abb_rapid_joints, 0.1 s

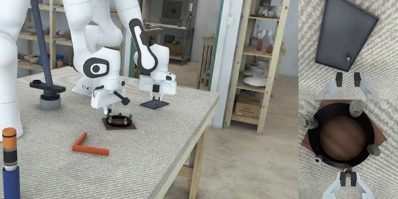R joints 49 17 2 149 -2 14 63, 333 -21 54, 0 0 -100, -18 -98 0, 9. L joints -111 -24 130 151 57 22 65, 449 304 55, 0 0 -100, 99 14 0, 22. Camera 952 -1217 528, -32 90 -29, 93 36 9
T_ROB_R: MoveAbsJ [49.1,17.1,1.7,148.7,-2.3,13.9,63.2], vmax, fine, tool0;
T_ROB_R: g_MoveTo 9.2;
T_ROB_L: MoveAbsJ [-110.7,-24.4,130.3,151.4,57.3,22.0,64.8], vmax, fine, tool0;
T_ROB_L: g_MoveTo 22.2;

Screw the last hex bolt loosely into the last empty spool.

T_ROB_R: MoveAbsJ [49.0,17.4,1.6,148.6,-2.4,13.7,63.1], vmax, fine, tool0;
T_ROB_R: g_MoveTo 6.4;
T_ROB_L: MoveAbsJ [-112.8,-25.9,132.9,150.5,59.8,21.7,62.2], vmax, fine, tool0;
T_ROB_L: g_MoveTo 14.2;
